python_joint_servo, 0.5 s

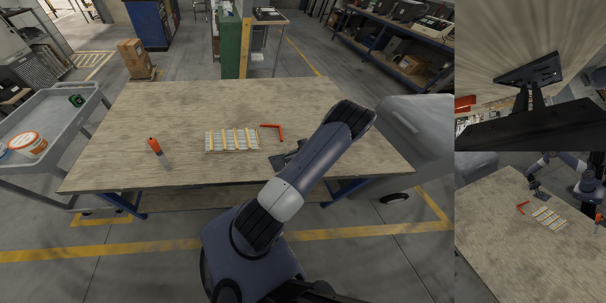R joints 72 64 67 32 90 31, 300 -369 22, 33 69 -64, -90 43 0, 10. Torso joints 430. Base. Camera 8 120 688, 55 -25 -80, -42 -91 0
arm.servo_j([1.264, 1.122, 1.167, 0.551, 1.566, 0.544])
arm.gripper.move(0.010)
torso.move(0.430)
base.move(0.000, 0.000, 0.000)

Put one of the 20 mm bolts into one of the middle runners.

arm.servo_j([1.263, 1.133, 1.166, 0.552, 1.560, 0.540])
arm.gripper.move(0.000)
